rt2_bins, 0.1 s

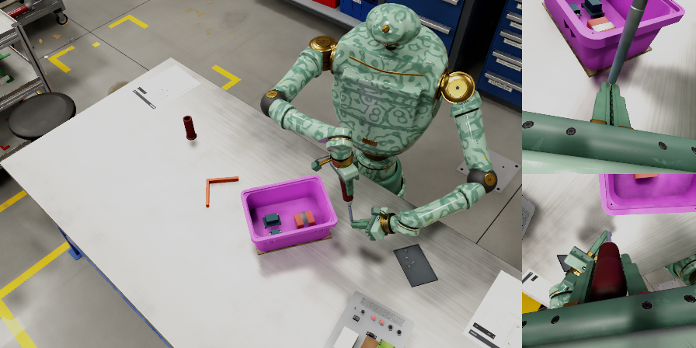R 477 26 264, 0 20 -98, -64 -75 -15, 35. L 479 74 83, 0 -82 -57, -100 0 0, 2. Base. Camera 1448 301 1521, -55 -34 -76, -47 88 -6

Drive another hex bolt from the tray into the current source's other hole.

0 128 127 128 128 128 128 203 128 128 128 128 128 128 254 128 128 128
